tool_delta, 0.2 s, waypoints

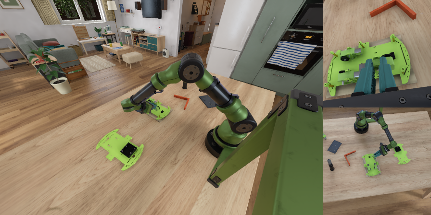R -53 457 519, 45 60 66, 77 12 -63, 13. Camera 553, 0 67 74, 100 0 0

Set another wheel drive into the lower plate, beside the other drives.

R484497519500505502487
